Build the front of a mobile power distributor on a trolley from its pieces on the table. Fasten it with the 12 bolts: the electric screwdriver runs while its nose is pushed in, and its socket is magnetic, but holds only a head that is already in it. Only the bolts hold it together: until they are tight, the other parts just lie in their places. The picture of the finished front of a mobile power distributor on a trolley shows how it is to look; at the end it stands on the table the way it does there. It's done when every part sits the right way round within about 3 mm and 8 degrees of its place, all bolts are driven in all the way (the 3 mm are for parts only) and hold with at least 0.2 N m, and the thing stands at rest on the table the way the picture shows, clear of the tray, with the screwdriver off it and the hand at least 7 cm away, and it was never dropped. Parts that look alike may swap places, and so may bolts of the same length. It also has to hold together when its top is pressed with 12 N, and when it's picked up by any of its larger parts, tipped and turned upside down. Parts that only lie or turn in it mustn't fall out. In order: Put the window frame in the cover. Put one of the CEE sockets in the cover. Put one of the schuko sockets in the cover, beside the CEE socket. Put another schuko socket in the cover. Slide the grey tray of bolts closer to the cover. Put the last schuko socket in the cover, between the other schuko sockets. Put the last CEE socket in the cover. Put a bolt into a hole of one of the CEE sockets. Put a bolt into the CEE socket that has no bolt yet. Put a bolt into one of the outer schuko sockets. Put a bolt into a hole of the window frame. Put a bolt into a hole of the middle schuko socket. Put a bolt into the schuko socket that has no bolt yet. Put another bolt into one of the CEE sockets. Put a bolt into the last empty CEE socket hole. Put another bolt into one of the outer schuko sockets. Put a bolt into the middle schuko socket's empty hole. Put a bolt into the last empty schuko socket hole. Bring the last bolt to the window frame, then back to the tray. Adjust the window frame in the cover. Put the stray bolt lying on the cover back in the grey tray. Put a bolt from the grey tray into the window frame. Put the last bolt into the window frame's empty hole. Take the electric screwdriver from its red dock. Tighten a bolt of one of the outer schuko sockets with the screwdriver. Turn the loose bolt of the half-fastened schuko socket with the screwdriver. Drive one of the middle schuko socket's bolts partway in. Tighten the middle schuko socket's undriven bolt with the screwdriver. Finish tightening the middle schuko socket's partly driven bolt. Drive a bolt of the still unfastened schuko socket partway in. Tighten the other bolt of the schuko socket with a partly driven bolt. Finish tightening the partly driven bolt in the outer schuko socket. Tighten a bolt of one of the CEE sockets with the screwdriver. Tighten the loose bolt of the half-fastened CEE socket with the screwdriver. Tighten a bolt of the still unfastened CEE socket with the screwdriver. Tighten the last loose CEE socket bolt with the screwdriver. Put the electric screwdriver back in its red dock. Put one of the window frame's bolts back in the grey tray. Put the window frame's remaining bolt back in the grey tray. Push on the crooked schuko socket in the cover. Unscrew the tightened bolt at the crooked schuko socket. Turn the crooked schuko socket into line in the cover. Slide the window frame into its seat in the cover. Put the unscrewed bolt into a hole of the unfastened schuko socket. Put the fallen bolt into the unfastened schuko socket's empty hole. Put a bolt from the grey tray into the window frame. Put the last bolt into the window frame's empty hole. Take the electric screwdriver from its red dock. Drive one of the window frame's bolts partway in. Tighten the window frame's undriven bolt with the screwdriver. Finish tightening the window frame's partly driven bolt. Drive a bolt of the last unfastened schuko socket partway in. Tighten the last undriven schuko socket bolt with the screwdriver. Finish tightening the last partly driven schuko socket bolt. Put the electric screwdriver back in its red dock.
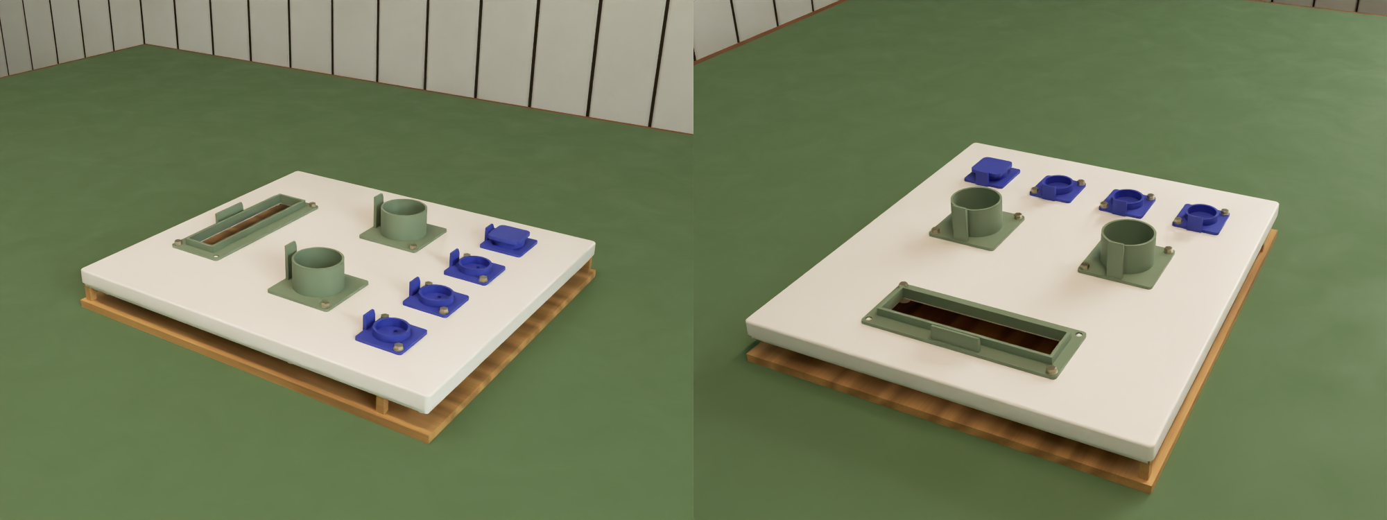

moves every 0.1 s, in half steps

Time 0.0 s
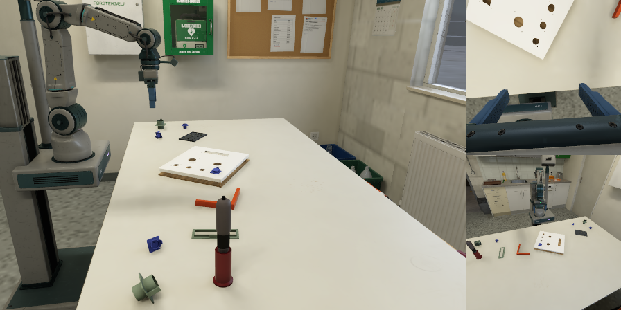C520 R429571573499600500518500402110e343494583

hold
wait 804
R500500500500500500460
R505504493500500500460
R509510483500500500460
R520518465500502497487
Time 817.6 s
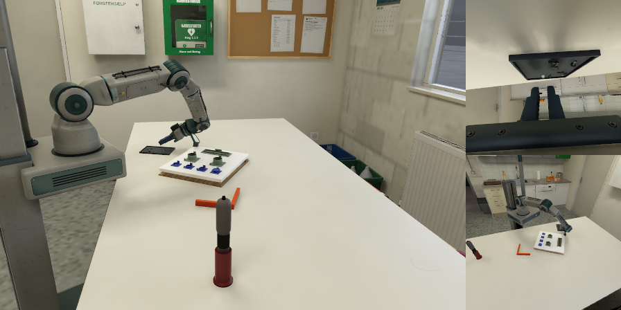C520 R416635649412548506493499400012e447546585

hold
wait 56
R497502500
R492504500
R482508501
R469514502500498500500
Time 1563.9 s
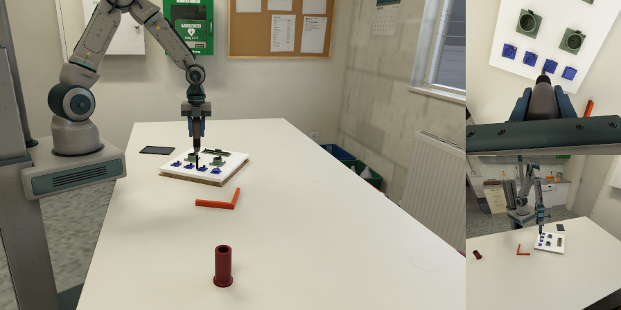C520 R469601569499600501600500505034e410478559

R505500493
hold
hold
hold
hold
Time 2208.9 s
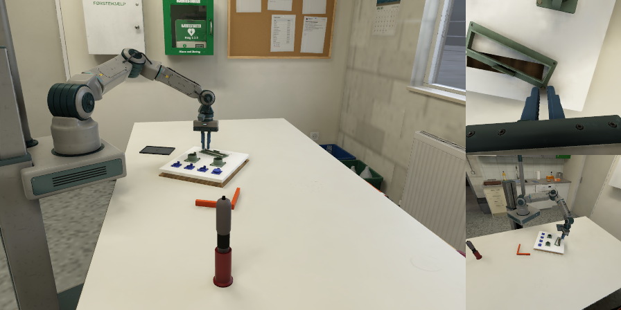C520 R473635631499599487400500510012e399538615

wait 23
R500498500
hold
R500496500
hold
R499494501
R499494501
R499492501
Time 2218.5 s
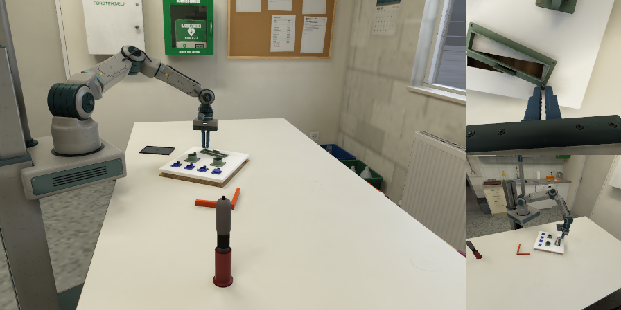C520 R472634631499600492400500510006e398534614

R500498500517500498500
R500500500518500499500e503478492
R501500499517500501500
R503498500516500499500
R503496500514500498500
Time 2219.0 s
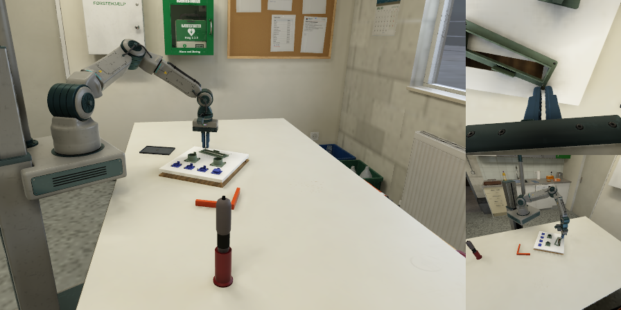C520 R473633631500600507400499510006e400528612

hold
R499498499
R497500500500500500500
hold
R500500500
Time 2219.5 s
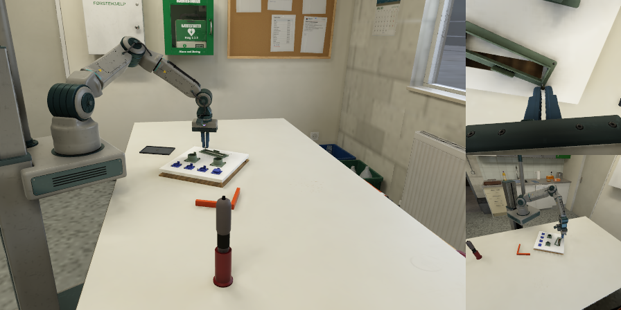C520 R472633631501599511400500510006e400526611

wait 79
R500498500
R500496500
R500494500
R501494499
R501494499
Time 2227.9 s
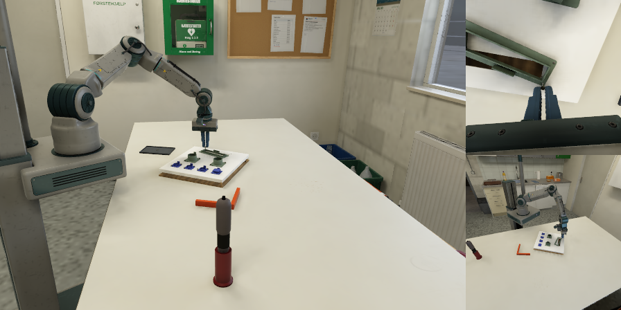C520 R473632631501599511400500510006e400526611

R501494499
R499494499
hold
R500498500
hold
hold
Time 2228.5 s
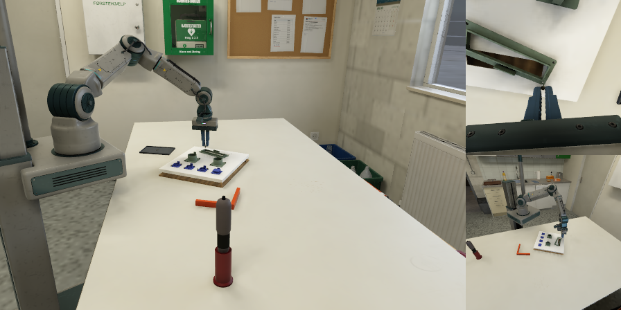C520 R473631631501599511400500510006e400525610

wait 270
R500498500
R500494500
R500490500
R500484500
R494482500503498503500
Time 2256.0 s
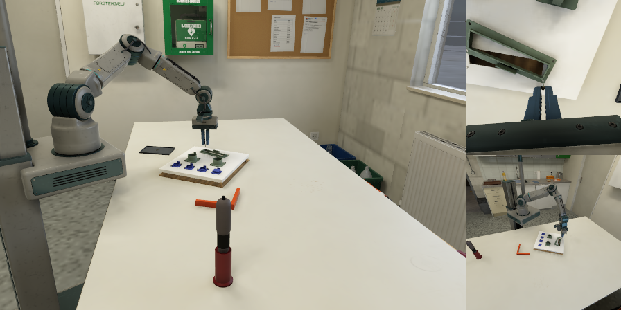C520 R473629631501599511400500510006e399524610

R479486503507494507500
R457496507514490515500
R430508513522484524500
R407520518530480527500e521472478
R394524524537478528500
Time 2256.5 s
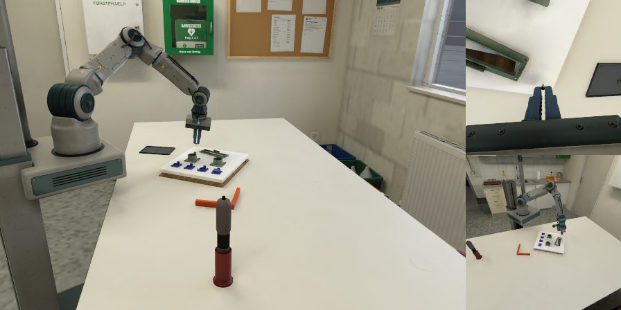C520 R459630633485596525401485497005e402517606

R388524530541478527500
R390518531546480523500e526490484
R391510535550482516500
R388502538553486511500
R391496538555490506500e510504499
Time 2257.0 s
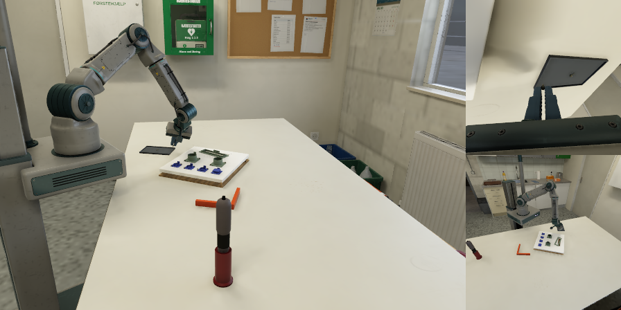C520 R430634642463574556407475472005e408514602

R395492540557494499500
R402492539556498492500
R422500531546500488500e488534525
R444510522536502489500
R466516513523502492500
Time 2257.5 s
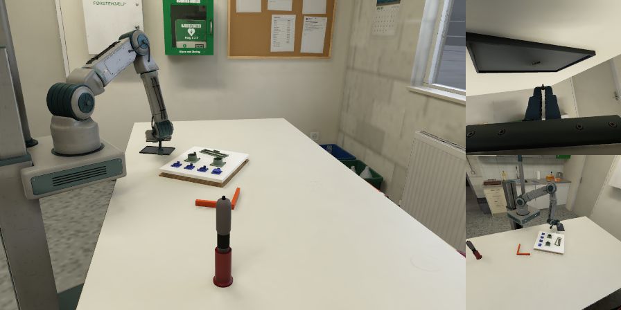C520 R408634651465546582407496463005e406520606

R484514506510502496500
R496506501
hold
R501500499500500500500
R500500500
R500500500
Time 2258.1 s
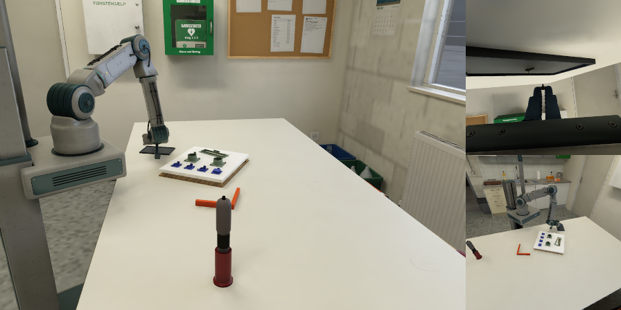C520 R406635652467543584407499463005e406523608

hold
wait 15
R500502500
R500510500
R497518500
R497522500
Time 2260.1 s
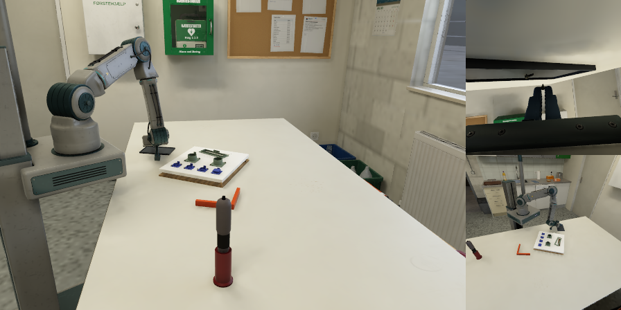C520 R406638652466543584407499463005e406525608

R499522501501500499500
R500516500
R500510500
hold
hold
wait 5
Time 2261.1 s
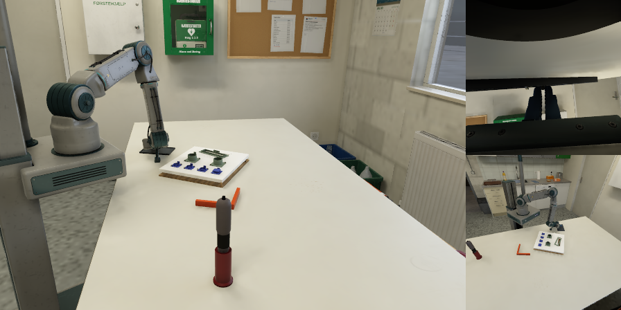C520 R406641652467542584407500463005e407529609

R500502500499500501515
R500502500499500501511
hold
hold
hold
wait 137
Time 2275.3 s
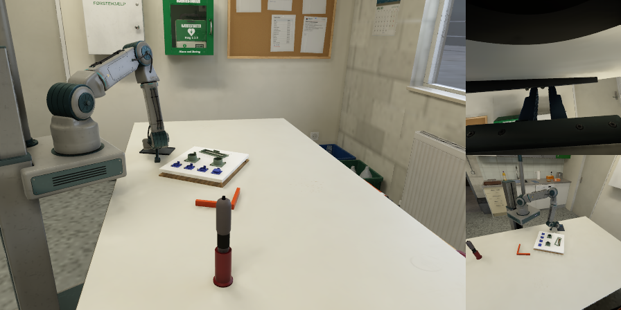C520 R406641652466543584407499463016e407529609

R500496500
R499492499
R499482490497496500500
R498472480493488504528
R500458462484478506500e497450479
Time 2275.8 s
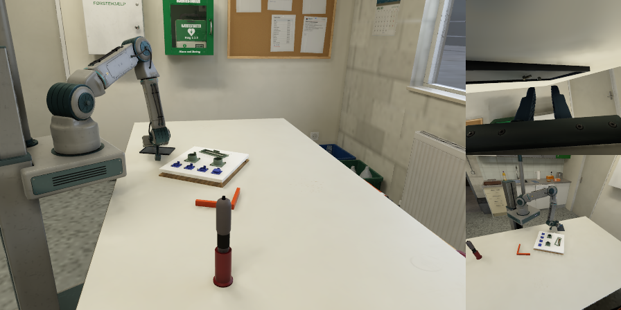C520 R405637649461545580409496458039e407525608

R502454438477468508500
R512454416473462503500
R527460402470458497500e498446469
R541470397471460492500
R551482399472462485500
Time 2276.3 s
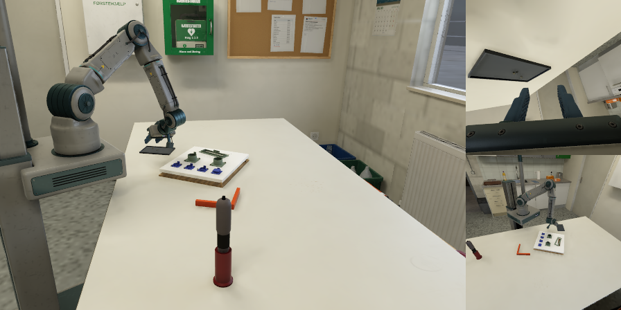C520 R412627626440562551427484434044e407511600

R563490401475466479500e499480487
R572492404478470476500
R573494408481472474500
R577494412483476472500e496490493
R583496416483478470500
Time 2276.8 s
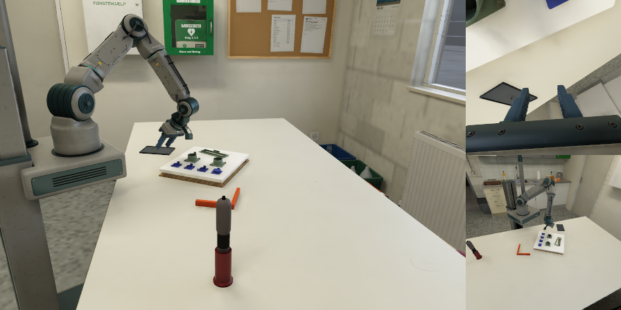C520 R428625605446580526440486421044e407507597

R587496420484478468500
R594494422487480466500e504494496
R599494425487482466500
R599494428489482464500
R599494430492482464500e512500492
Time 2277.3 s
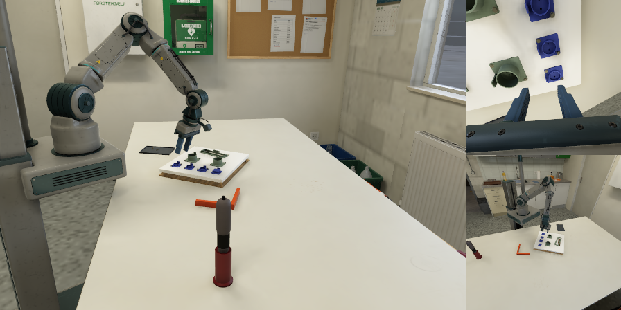C520 R455623583472596508452493412044e409505595

R600492435492484464500
R597494440492484464500
R581500452493486469500
R562506461495490477500
R538512479498494486500
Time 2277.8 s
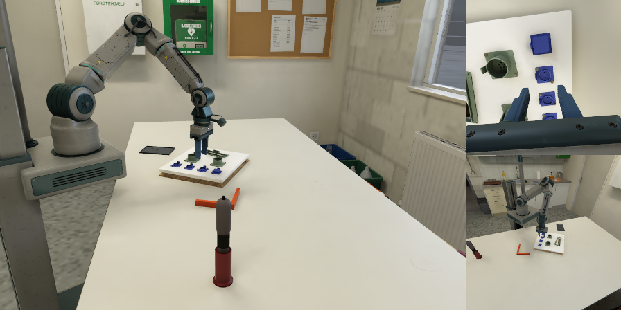C520 R474622571495600501461499408044e414505593

R517514489498498491500
R504510496499500496500
hold
R500500500
hold
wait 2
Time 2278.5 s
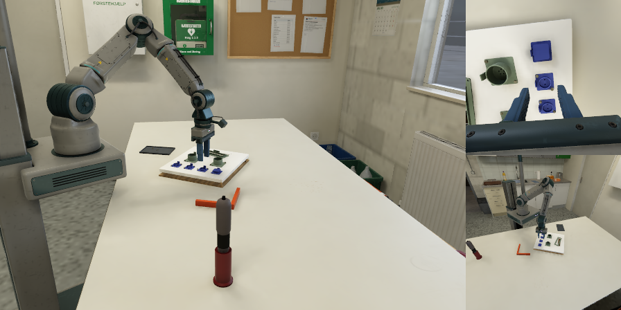C520 R476624570499600500462500408044e415506593

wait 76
R500504500
R499510501e503510506
R499524501
R499534501500498500500
R500538500
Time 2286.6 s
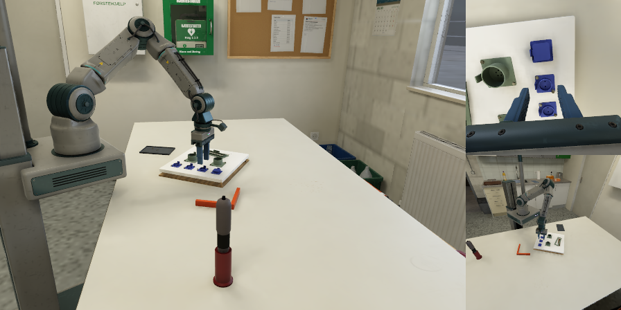C520 R476629570499600500462499407044e417509594

R500536500
R497528500
R499520499
R500514500
R500510500
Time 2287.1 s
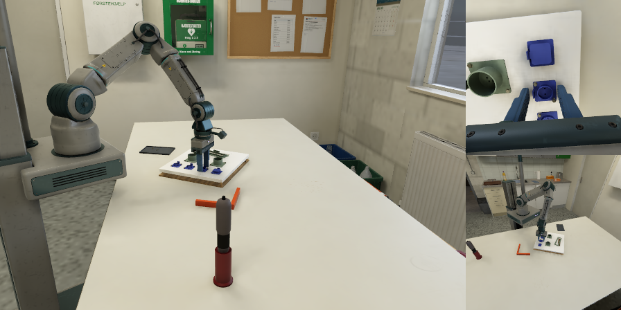C520 R476635570499600500463499407044e420513594

R499506501
hold
hold
hold
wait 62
R499502496
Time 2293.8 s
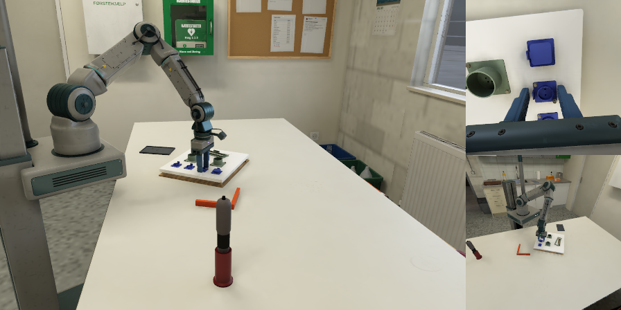C520 R475636570499600500463500407044e420513594

R499502496500500500460e500504503
R499502496500500500460
R500502497500500500460
R500502500500500500490
R500502500500500500490
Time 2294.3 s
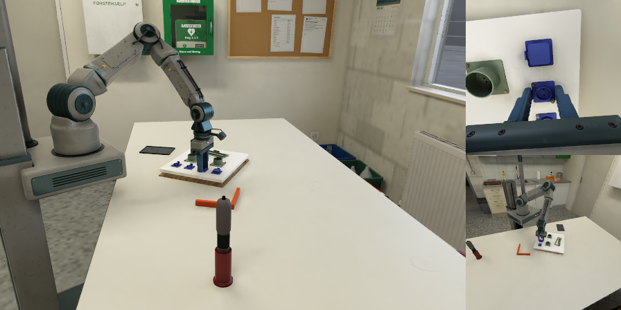C520 R475636569499600500463500407036e420513594

R500502500500500500490
hold
hold
hold
hold
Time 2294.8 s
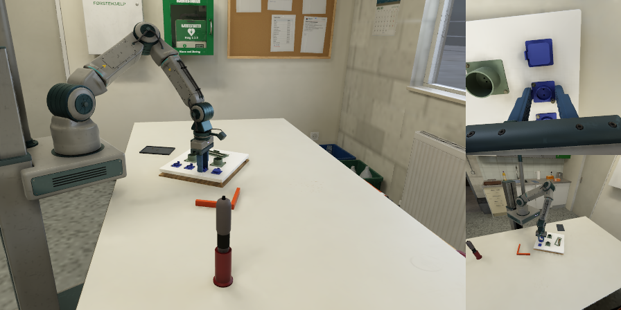C520 R475636569499600500463500407036e420513594

hold
hold
hold
hold
hold
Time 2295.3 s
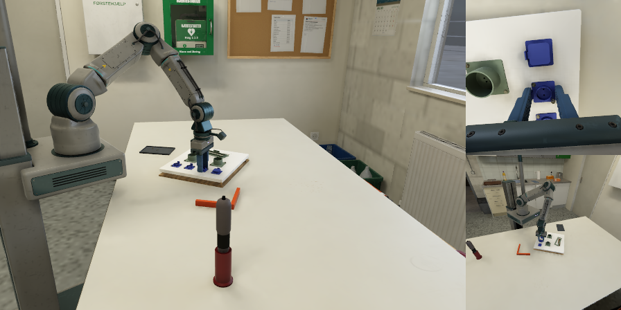C520 R475636569499600500463500407036e420513594

hold
hold
hold
hold
R500504500
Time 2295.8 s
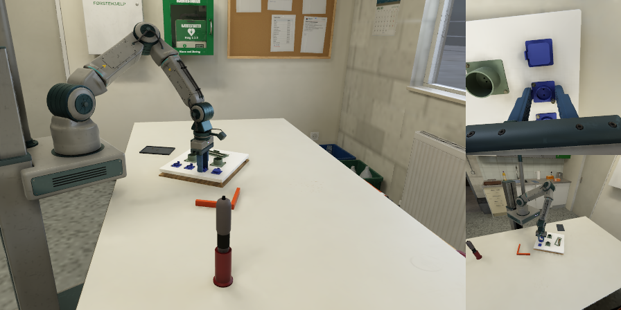C520 R475636569499600500463500407036e420513594

R500506500
hold
R501508499
hold
hold
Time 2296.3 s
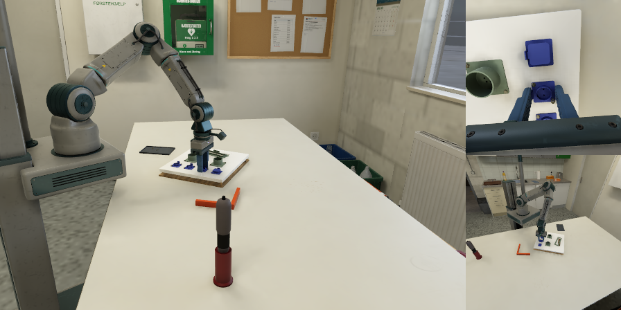C520 R475636569499600500463500407036e420513594

hold
hold
hold
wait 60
R501508499500498500500
R501508499500496500500
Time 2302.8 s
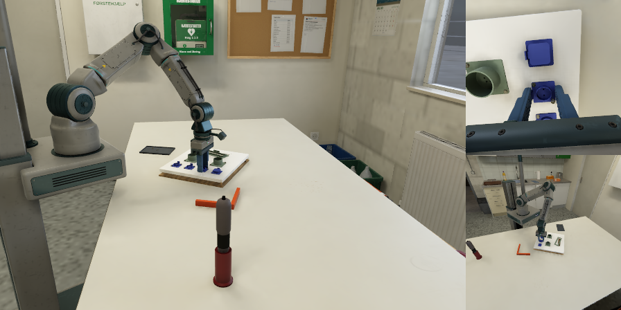C520 R475636569499600500463500407036e420513594

R501508499500494500500
R501510499500492500500
hold
R501510499500494500500
hold
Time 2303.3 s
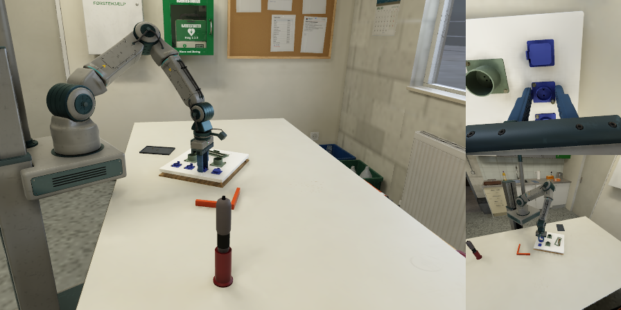C520 R475636569499600500466500406036e420513594

hold
hold
hold
hold
hold
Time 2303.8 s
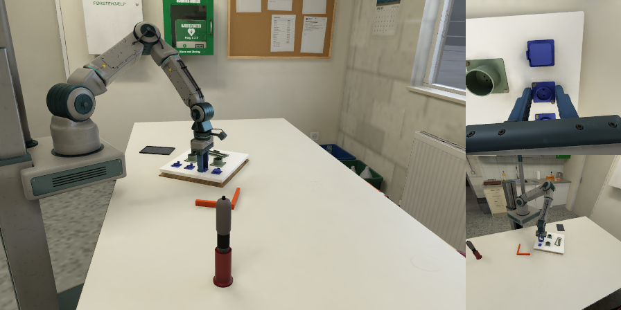C520 R475636569499600500466500406036e421513594

hold
hold
hold
hold
hold
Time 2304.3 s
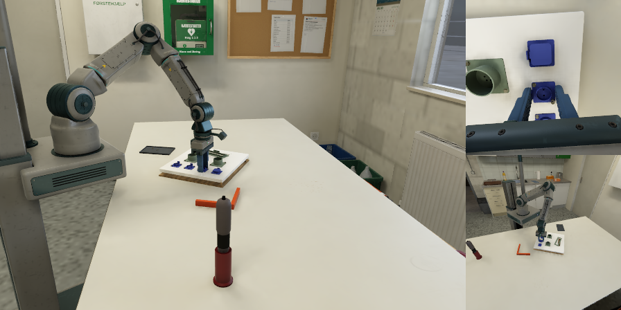C520 R475636569499600500466500406036e421513594

hold
hold
hold
hold
hold
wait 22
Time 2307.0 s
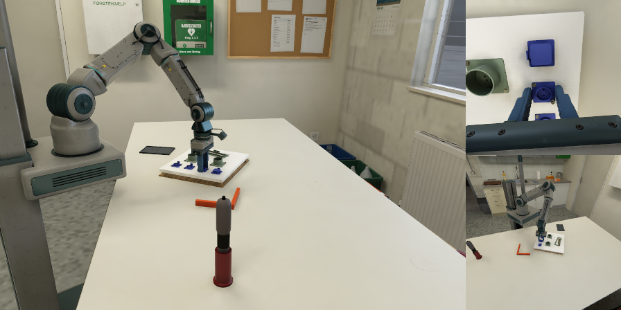C520 R475636569499600500467500406036e421513594

hold
R501508499500496500500
R501508499500494500500
R501508499500492500500
hold
R500510497
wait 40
R501510499500494500500
R501510499500492500500
